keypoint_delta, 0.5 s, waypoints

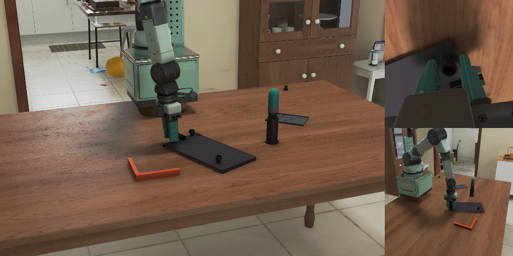R -77 648 1656, 6 100 2, -48 1 88, 30. Camera 685, 0 35 94, 100 1 0

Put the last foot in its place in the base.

R526460505500499500501499500
